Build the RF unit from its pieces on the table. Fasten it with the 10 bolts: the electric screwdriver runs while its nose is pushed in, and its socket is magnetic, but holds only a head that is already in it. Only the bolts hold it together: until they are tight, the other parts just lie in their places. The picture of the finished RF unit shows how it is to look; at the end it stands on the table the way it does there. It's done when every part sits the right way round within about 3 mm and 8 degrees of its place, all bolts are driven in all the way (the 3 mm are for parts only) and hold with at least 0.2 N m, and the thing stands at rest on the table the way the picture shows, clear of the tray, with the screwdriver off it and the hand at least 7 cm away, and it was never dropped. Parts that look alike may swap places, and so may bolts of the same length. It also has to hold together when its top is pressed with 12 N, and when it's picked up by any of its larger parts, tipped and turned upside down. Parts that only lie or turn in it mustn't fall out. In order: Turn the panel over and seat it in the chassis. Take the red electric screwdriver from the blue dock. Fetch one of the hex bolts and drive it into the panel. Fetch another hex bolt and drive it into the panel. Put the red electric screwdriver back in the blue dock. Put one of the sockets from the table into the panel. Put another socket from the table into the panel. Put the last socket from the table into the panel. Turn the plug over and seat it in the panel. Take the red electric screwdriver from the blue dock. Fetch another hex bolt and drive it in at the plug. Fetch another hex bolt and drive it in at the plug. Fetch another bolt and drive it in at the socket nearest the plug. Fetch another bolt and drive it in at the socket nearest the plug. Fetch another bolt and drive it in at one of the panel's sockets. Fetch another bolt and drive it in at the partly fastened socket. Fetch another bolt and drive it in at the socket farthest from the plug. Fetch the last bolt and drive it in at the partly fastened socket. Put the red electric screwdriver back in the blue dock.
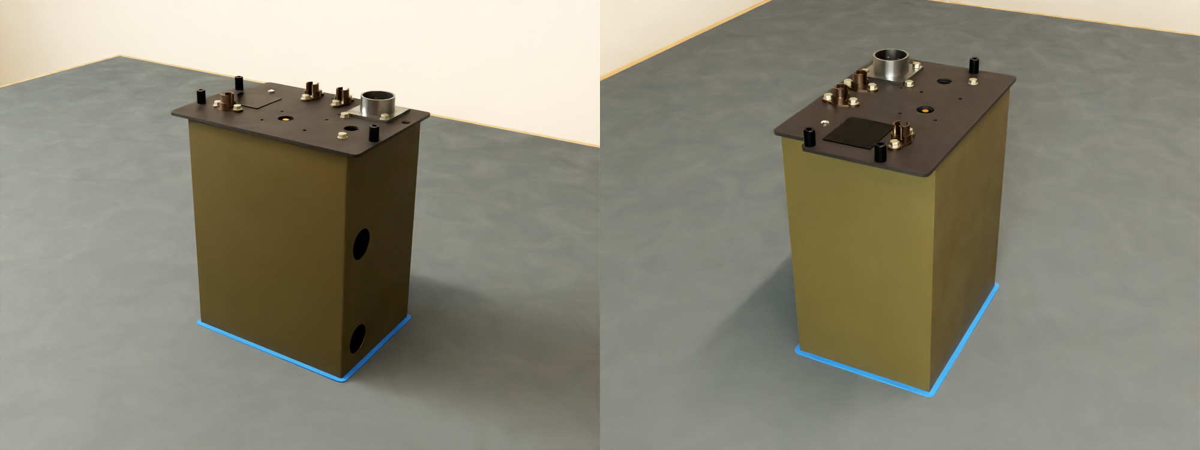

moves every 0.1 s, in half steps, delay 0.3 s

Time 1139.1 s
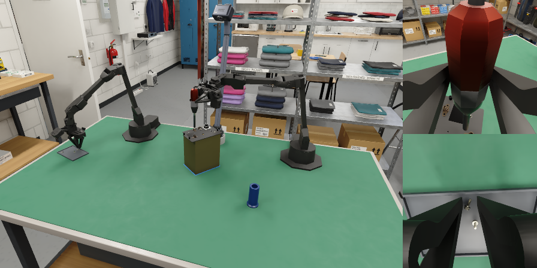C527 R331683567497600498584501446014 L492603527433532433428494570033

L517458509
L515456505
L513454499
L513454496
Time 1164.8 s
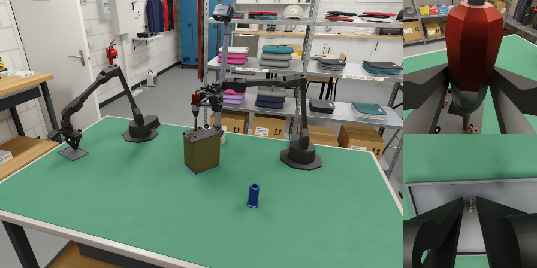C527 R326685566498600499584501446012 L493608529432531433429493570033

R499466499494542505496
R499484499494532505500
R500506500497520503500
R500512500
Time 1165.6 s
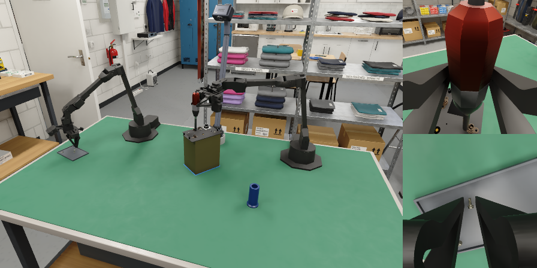C527 R327682567497600498566501425011 L493608529432531433429493570033

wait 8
R497496500499500501500
R496498498500484503500
R496504498500464503500
R493508498501456501500
R496512498501464501500
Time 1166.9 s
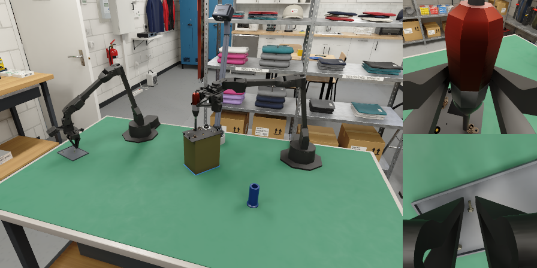C527 R327683567497600498565501424011 L493608529432531433429493570033

R496510498500478503500
R494508497
hold
hold
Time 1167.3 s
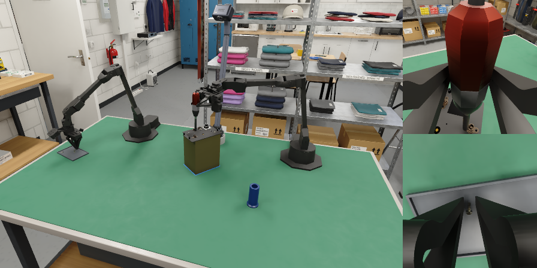C527 R327685567498600499579501439011 L493608529432531433429493570033

hold
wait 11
R494496497
R493492495500498500488
R492490494
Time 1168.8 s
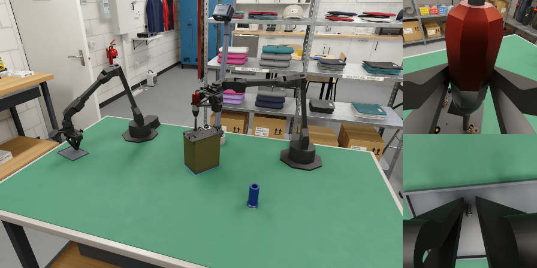C527 R327686567497600498581502442011 L493608529432531433429493570033

hold
hold
R487490498498500504500
hold
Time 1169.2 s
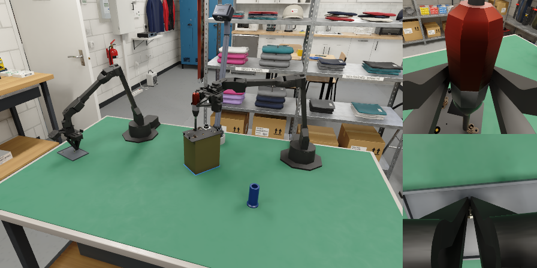C527 R328686566498600499582501443002 L493608529432531433429493570033

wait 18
R489480497
R489454494497500506500
R499434484496494504500
R527422470493484498500
R561426454492470491500
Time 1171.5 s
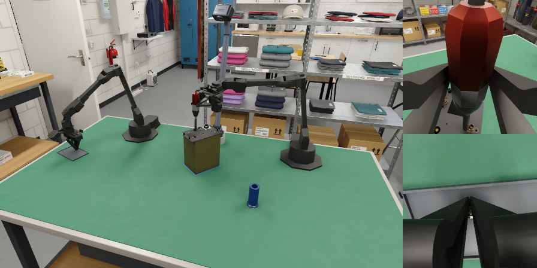C527 R327686566498600499582501443001 L493608529432531433429493570033

R593438438489460485500
R610448433486454483500
R624458437487452480500
R628462441485452478500
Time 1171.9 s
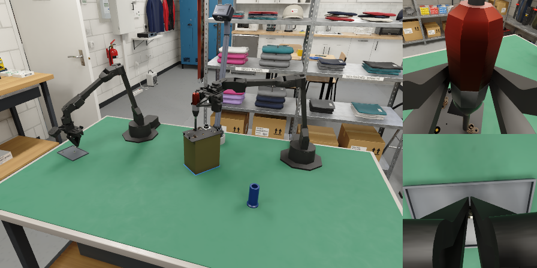C527 R331679564502600499585497448001 L493608529432531433429493570033

R629462445485452478500
R632460448482452478500
R632460451480450478500
R635458454477450478500
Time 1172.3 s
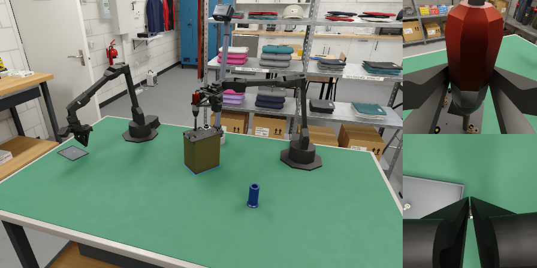C527 R349674555515599495595484471001 L493608529432531433429493570033

R633458455477450478500
R635456457474452478500
R635456460473452476500
R636454461470454476500
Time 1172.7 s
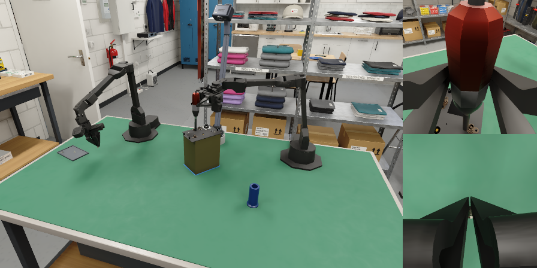C527 R370670547530595493595470499001 L493608529432531433429493570033

R636452464468454478500
R636450467467456476500
R637450468464456476500
R636448470463458475500
